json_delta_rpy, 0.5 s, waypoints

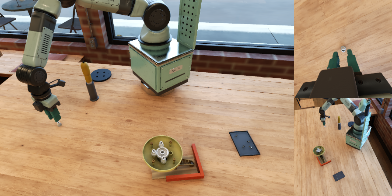R 542 -26 60, 0 0 -100, 50 -86 0, 24. Camera 496 680 667, -39 -63 -67, -83 55 -4

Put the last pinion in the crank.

{"arm": {"position": {"x": -0.3, "y": 0.1, "z": -0.7}, "rotation": {"roll": -0.1, "pitch": -0.1, "yaw": 0.0}}}
